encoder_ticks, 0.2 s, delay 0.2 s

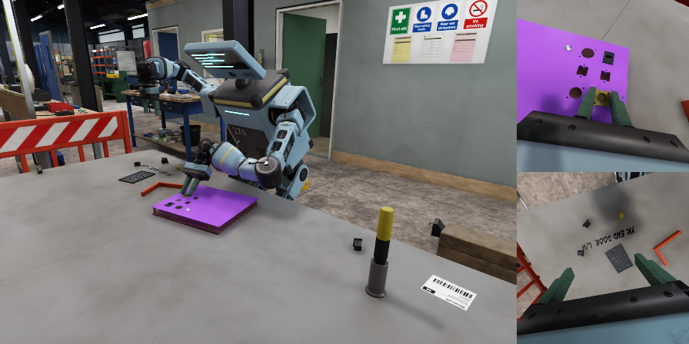R joints 21 120 25 113 122 -90 33, 404 -389 302, 0 0 -100, 0 100 0, 110. L joints 84 24 -76 116 10 -106 -91, 533 104 47, 70 20 -68, 28 -96 0, 27. Torso joints 354. Base. Camera 1137 1124 523, -66 -67 -32, -71 70 0
2284,3414,2337,3337,3440,1028,2420,110,3007,2324,1182,3368,2167,848,1008,27,354,0,0,2048

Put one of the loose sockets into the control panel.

2284,3414,2337,3337,3440,1028,2420,110,3007,2324,1182,3368,2168,847,1008,42,354,0,0,2048
